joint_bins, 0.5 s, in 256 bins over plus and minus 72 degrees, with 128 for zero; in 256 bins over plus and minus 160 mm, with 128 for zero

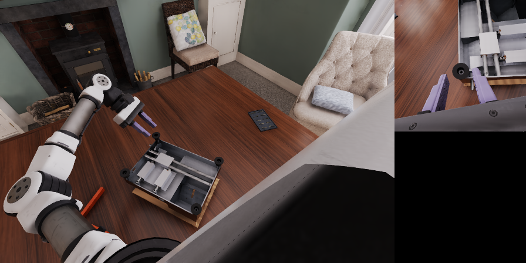R joints -29 76 78 75 63 103 91, 727 -168 175, -55 -41 -73, -61 79 1, 40. Torso joints 660. Base. Head -35 48. Camera 235 -45 690, 55 -38 -74, -57 -82 0

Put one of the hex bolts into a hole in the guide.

128 130 126 129 126 129 126 93 128 128 128 128 128 128
